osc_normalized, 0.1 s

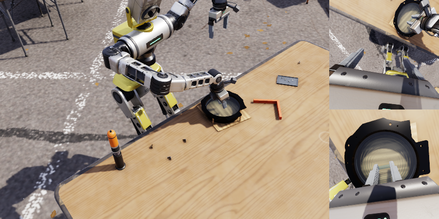R 463 101 56, 11 25 -96, 92 -38 0, 30. L 316 251 364, 0 -1 -100, 0 -100 1, 110. Base. Camera 1128 -946 1188, -53 50 -68, 74 67 -8

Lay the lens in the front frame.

[-0.008, 0.008, 0.000, 0.000, 0.000, 0.000, 1.00, 0.000, 0.000, 0.000, 0.000, 0.000, 0.000, -1.00, 0.000, 0.000, 0.000]
